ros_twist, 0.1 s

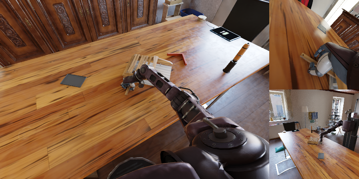R 558 -177 10, -4 12 -99, 65 76 7, 12, tips 14 22 91, 14 57 92, 6 37 62, -8 34 55, -18 32 50. Base. Head -24 53. Camera 119 -33 621, 55 -24 -80, -41 -91 0

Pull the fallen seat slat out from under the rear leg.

twist: {linear: {x: 0.001, y: -0.003, z: -0.014}, angular: {x: 0.00, y: -0.02, z: 0.04}}
gripper: {position: 0.012}
thumb: {thumb_x: 0.000, thumb_y: 0.000, thumb_z: 0.000}
index: {index_x: 0.000, index_y: 0.000, index_z: 0.000}
middle: {middle_x: 0.000, middle_y: 0.000, middle_z: 0.000}
ring: {ring_x: 0.000, ring_y: 0.000, ring_z: 0.000}
little: {little_x: 0.000, little_y: 0.000, little_z: 0.000}
cmd_vel: {linear: {x: 0.000, y: 0.000}, angular: {z: 0.00}}
head: {pan: 0.00, tilt: 0.00}
